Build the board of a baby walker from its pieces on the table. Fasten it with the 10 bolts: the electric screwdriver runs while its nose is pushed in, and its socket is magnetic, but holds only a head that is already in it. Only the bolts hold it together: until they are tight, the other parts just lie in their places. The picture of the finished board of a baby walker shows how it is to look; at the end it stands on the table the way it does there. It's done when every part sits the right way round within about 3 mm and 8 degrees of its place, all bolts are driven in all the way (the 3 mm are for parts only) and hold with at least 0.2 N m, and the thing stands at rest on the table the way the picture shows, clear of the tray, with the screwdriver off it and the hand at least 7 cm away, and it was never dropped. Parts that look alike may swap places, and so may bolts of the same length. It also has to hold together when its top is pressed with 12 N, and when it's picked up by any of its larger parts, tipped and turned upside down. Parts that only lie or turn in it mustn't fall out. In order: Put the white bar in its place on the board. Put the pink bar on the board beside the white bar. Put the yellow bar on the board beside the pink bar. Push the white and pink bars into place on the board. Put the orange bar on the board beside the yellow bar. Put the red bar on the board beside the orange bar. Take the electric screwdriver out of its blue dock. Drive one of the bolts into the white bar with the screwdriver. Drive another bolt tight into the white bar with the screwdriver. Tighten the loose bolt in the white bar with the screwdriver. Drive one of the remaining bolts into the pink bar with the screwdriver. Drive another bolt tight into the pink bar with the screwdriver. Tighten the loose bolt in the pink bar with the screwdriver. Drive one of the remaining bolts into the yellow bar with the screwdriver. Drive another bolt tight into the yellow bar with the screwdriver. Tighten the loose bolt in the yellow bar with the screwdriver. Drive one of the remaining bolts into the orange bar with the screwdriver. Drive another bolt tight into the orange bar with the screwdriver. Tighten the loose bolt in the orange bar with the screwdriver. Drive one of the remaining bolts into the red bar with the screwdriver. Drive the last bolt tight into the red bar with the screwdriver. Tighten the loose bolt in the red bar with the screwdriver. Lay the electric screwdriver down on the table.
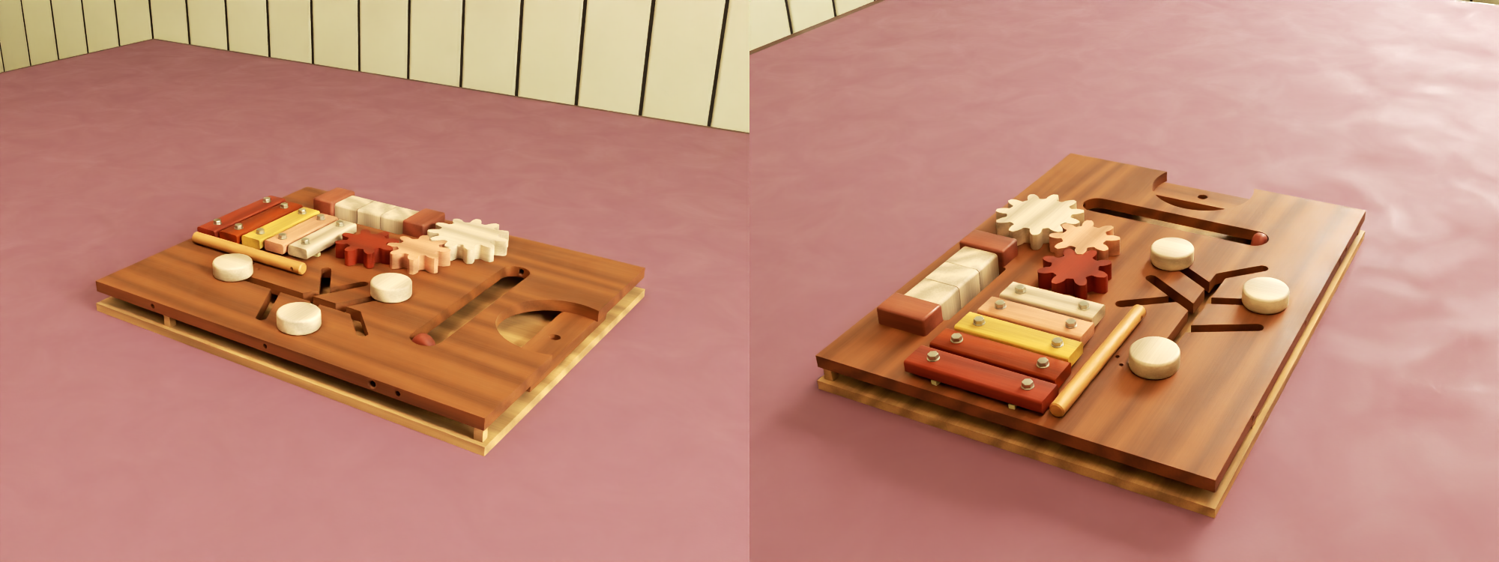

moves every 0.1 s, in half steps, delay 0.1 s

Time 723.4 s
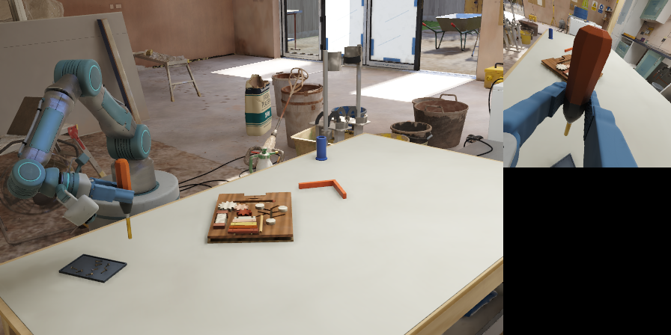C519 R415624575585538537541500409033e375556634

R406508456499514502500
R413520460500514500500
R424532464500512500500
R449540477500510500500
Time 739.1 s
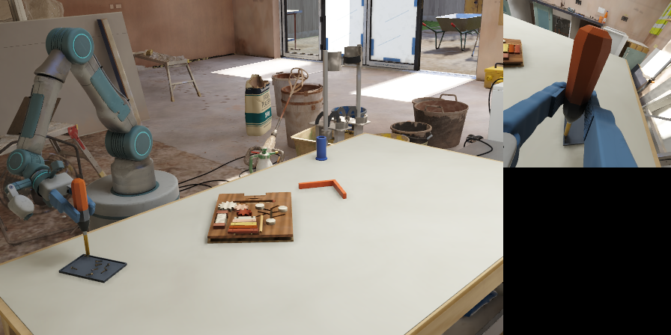C519 R382637576570541441436500423033e365535666

R530498480522498526500
R533502480521498529500
R532506482521498529500
R532510482523498528500
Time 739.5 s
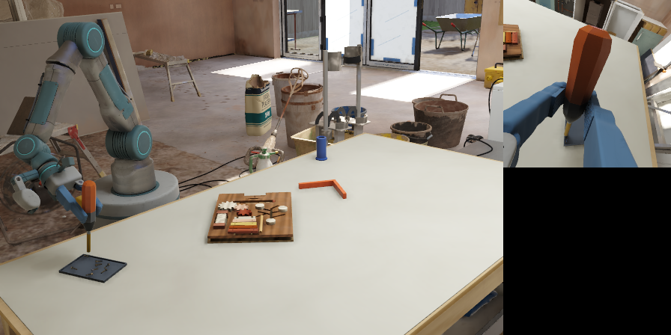C519 R389637571560563451437499422033e375532669

R531512481521498527500
R530514484520498525500
R527516486520500525500
R524516489520500525500
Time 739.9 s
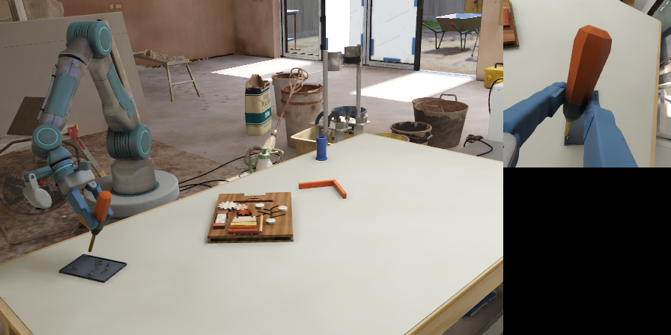C519 R396641567546581464439500421033e381533666

R524518489520498525500
R524522489520498525500
R523528490522498526500
R521530491522498526500
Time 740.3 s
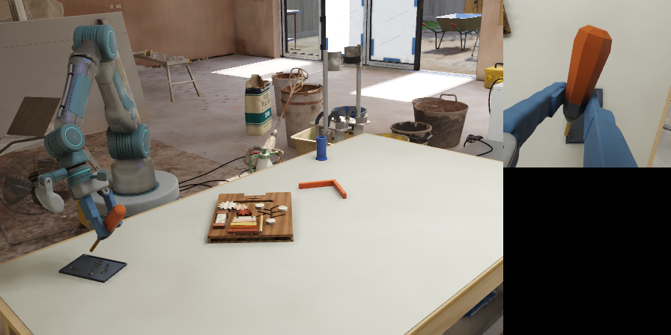C519 R400646565531592476440500420033e385535660

R517528492518500524500
R511524494511500519500
R504514499507500510500
R501504502502500503500
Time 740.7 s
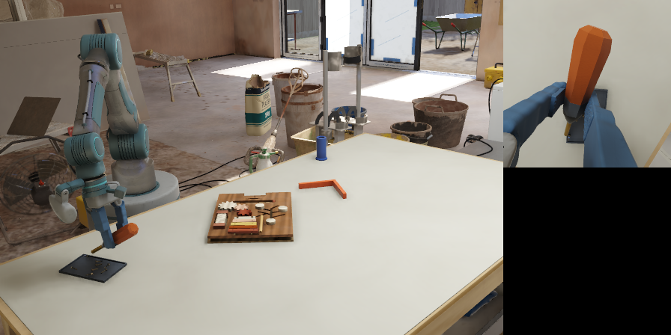C519 R404653562514598489440500420033e391540651

hold
hold
hold
R500494503
hold
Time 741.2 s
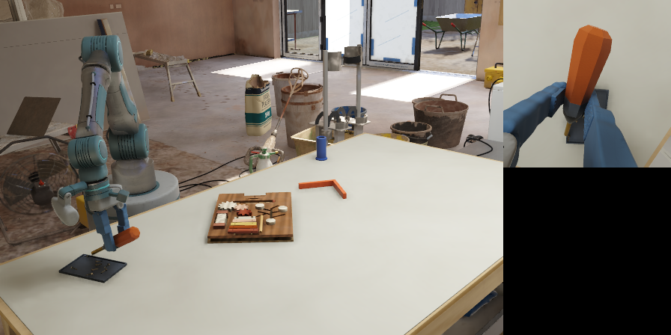C519 R404654562513599490440500420033e392541650

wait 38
R500496503
R497498500502498499500
R495500496
R492500496500498500500
R493500500
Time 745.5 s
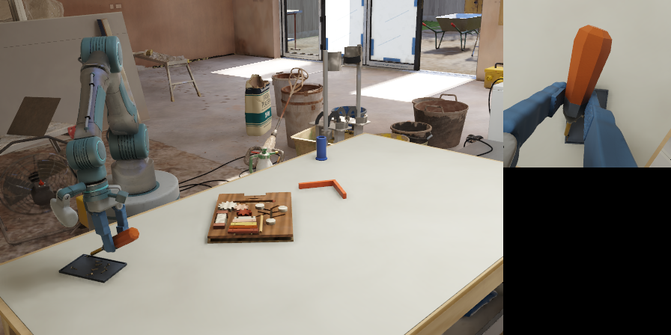C519 R404655562513599491441501419033e391542649

R494502502
R496504505
R497502507
R497502507502500503500
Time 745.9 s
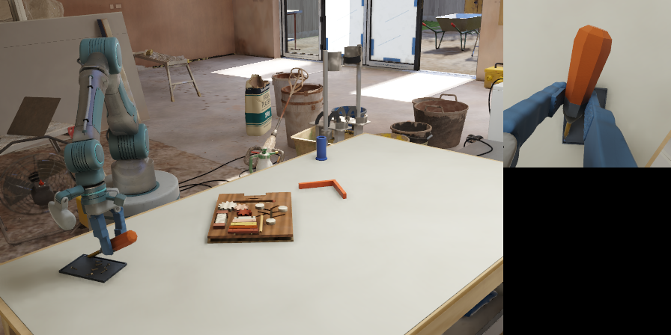C519 R402657562513599491441500419033e391542648

R497504507504500505500
R500506507505500506500
R499506506505502507500
R499512506509502509500
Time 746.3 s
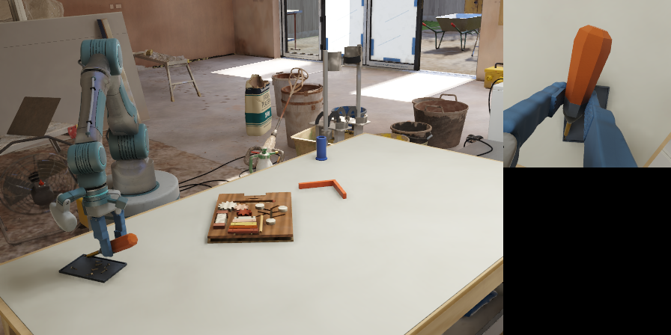C519 R402658562507600494442499418033e392544647

R502520503513502515500
R504526502516502518500
R504526502516502518500
R501520504510502515500
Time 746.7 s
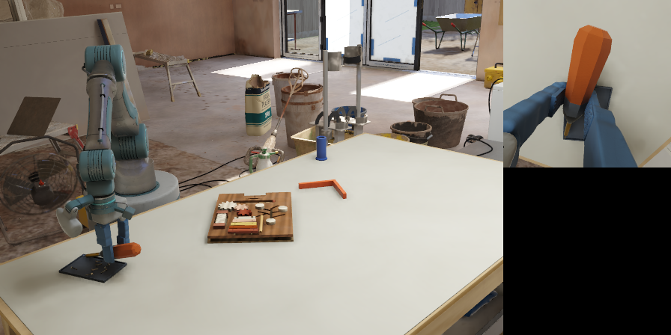C519 R402662562497600502442500418033e396548642

hold
R500500507
hold
hold
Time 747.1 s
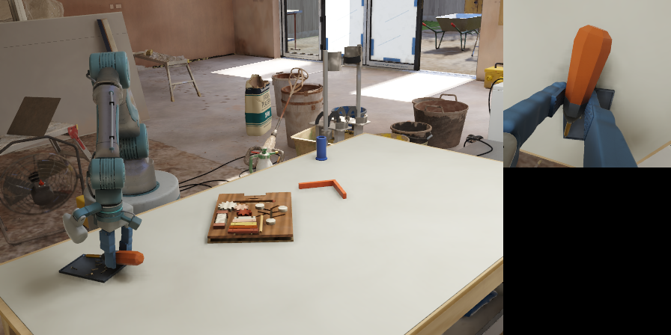C519 R402665561489599506442499418033e398551638

R499500506
hold
R497502507
hold
R496502505
R495500506499502496500
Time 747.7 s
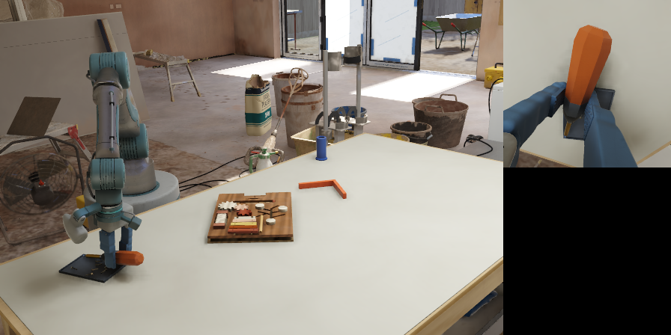C519 R402665561489599507442499418033e398552638

hold
hold
R496502508
hold
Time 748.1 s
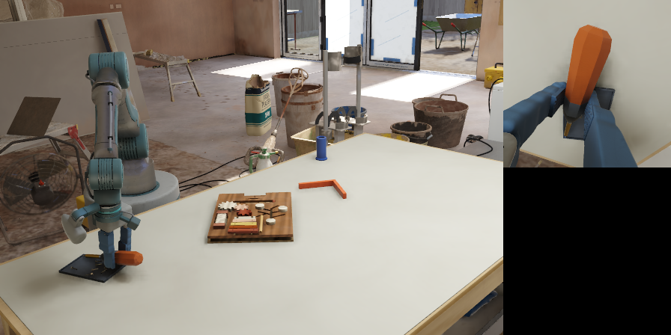C519 R402665562490599507442500419033e398552638

hold
R499500506
R499498506
R502498506
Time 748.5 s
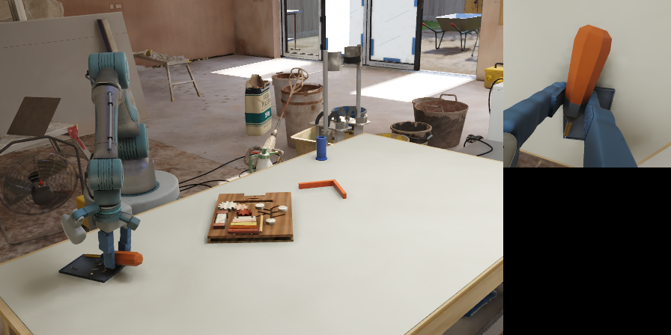C519 R402665562490599507442500419033e398552638

R502498506
hold
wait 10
R501490504499502496500
R501478502498502494500
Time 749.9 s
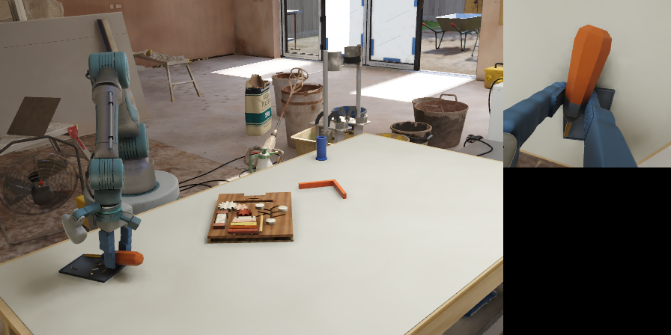C519 R402665562490599507442500418033e398552638

R500466500494502492500
R500458500492502489500
R498456501491500487500
R498458501491500487500
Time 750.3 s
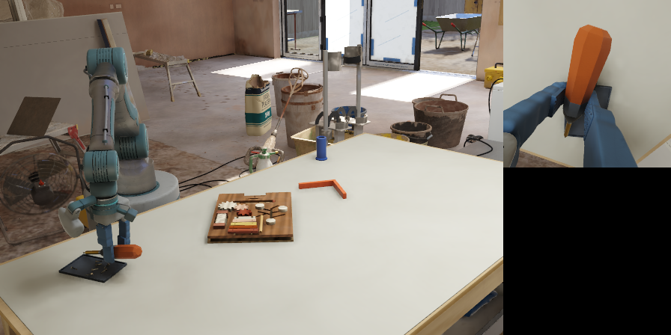C519 R402659561497600502441500419033e395547643

R498472501496500491500
hold
R501494502
hold
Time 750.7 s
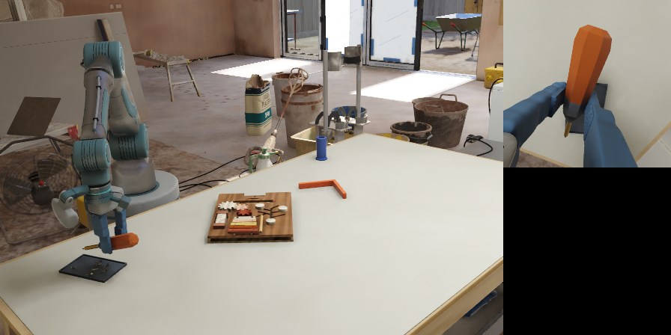C519 R402655561502600500441501419033e394545645

hold
hold
hold
hold
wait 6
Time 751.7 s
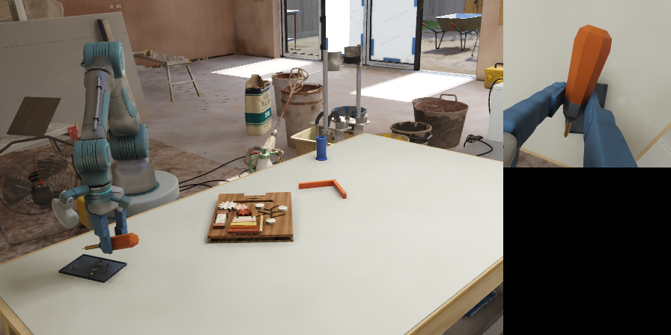C519 R402655561502600499441501419033e394545645

hold
hold
hold
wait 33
R500492503499500498500
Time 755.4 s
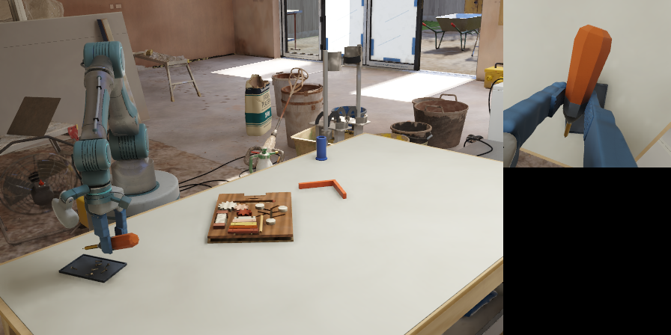C519 R402655561502600499441501419033e394545645

R505476507499496496500
R511456512500492490500
R532440522501486484500
R557434532502480477500
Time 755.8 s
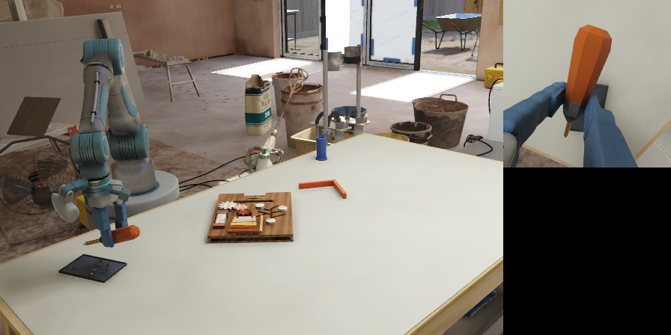C519 R405648563508600500447504416033e393542649

R578440540502476476500
R587452544502474474500
R590464547503474472500
R590468548504476471500
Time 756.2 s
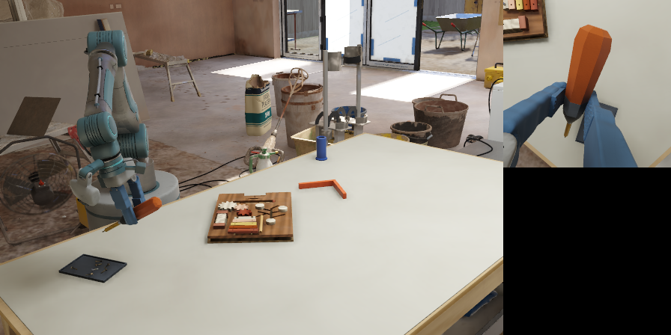C519 R423638572526597504465513407033e395538656

R588474549503476470500
R584476547502474470500
R580476546504474472500
R581476545504474473500
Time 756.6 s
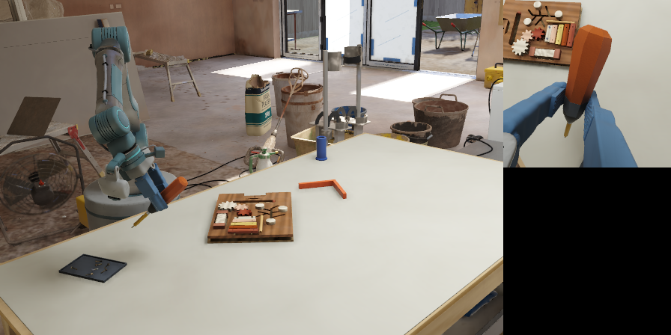C519 R441633581544589512486520403033e397536659

R580476545503474471500
R577476547504474470500
R573476545503476472500
R573478544503476472500
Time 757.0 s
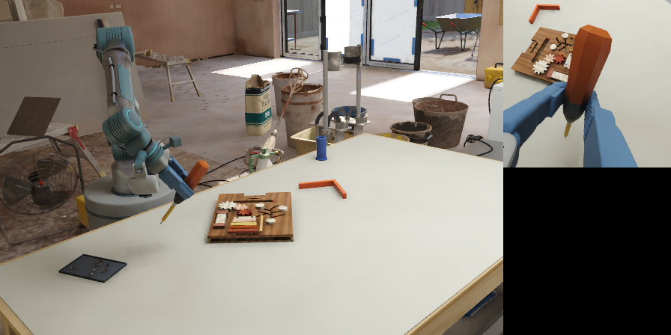C519 R455629589556580521506522403033e399536659

R571478543504474472500
R570480542503474472500
R568480542503474472500
R567480541504476472500
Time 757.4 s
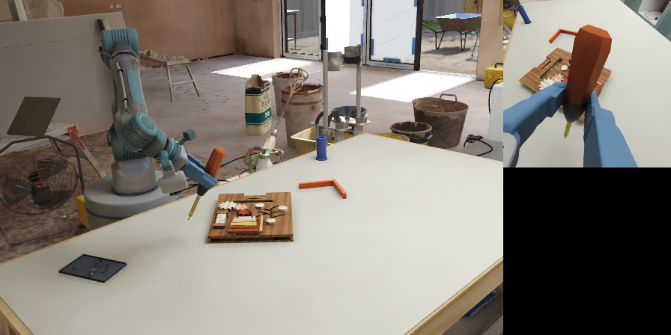C519 R470625598565568534528519406033e403538657

R566484539504476472500
R564486537503474472500
R562486539504474472500
R562486537504474471500
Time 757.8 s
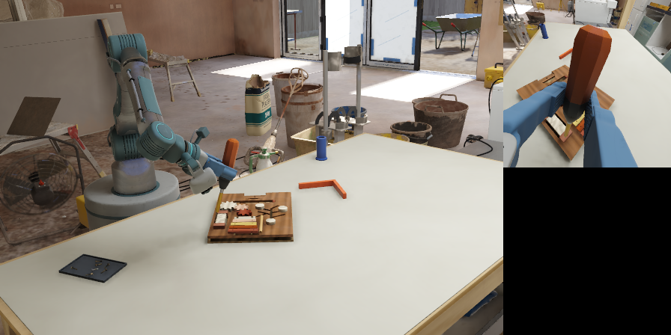C519 R486622606570551550551512415033e410543652

R561490534503476472500
R558492532504476474500
R544500528503480478500
R530510521501486483500
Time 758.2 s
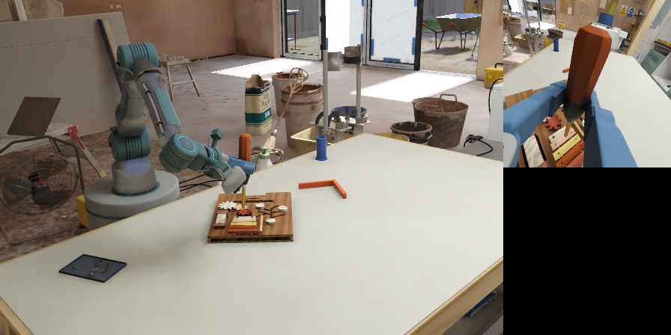C519 R498622613568537563567503426033e418549646

R514510512501492490500
R504506504501496496500
R499504501
R500504503
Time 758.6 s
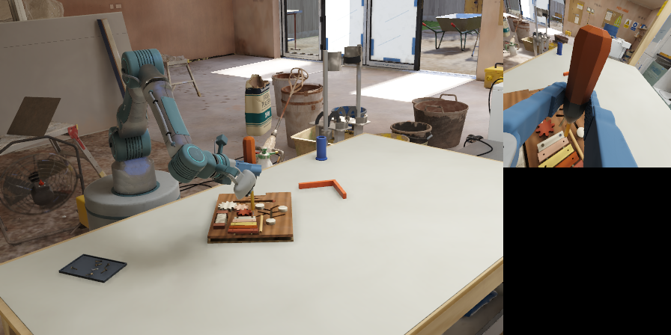C519 R500624614568534566570499428033e420552644

R500502503
R499502501
R497502503
hold
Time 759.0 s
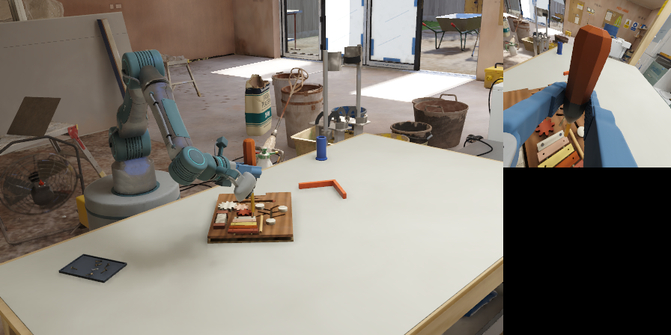C519 R500625614568534566570499428033e420553644

R500498503
R499498501
R499498501
hold
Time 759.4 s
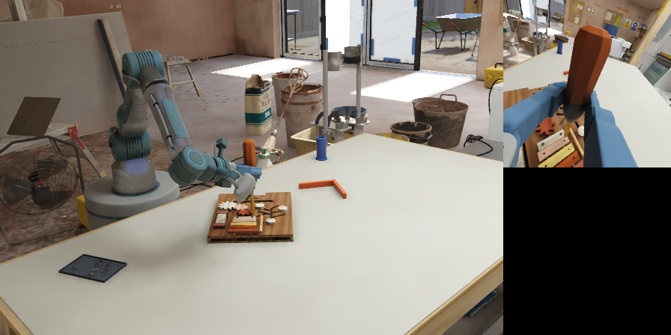C519 R500626614568534566570499428033e420553644

hold
hold
hold
hold
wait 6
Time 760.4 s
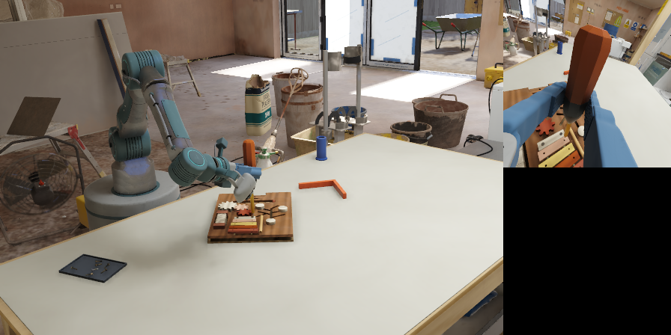C519 R500626614568534566570499428033e420553644

hold
hold
hold
hold
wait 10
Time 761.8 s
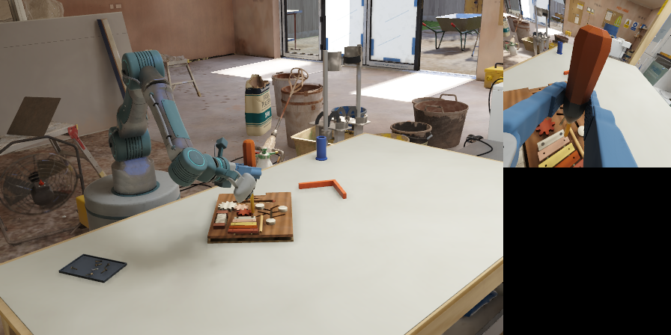C519 R500626614568534566570499428033e420553644

hold
hold
hold
hold
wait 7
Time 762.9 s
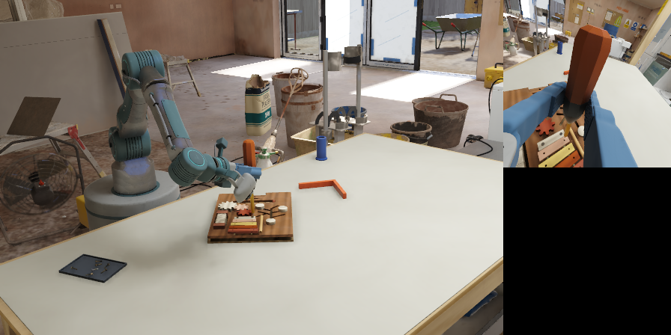C519 R500626614568534566570499428033e420553644

hold
hold
hold
hold
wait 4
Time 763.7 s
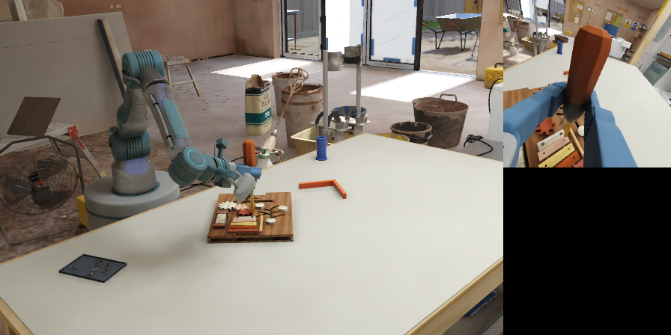C519 R500626614568534566570499428033e420553644

hold
R499496501
R497498500
R496500499
R496500499
R497500500
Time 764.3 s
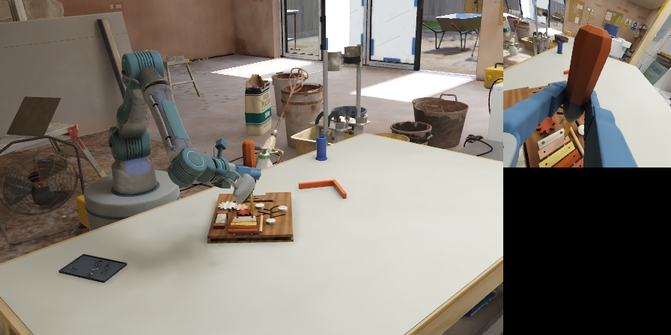C519 R499626613568534566570500428033e420553643

R499500501499500501500
R499500501
hold
R499498501
R499498501
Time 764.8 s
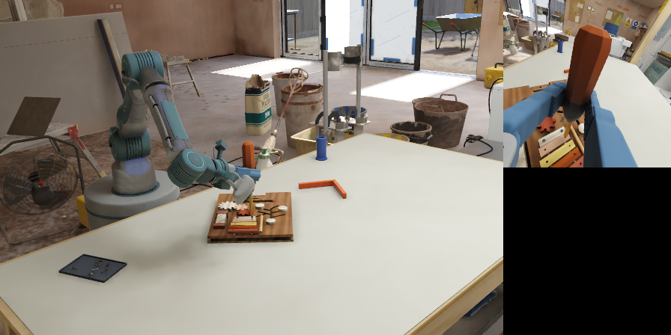C519 R499627613567535565570499428033e420553643

R499500501
hold
R500500503
R500496503
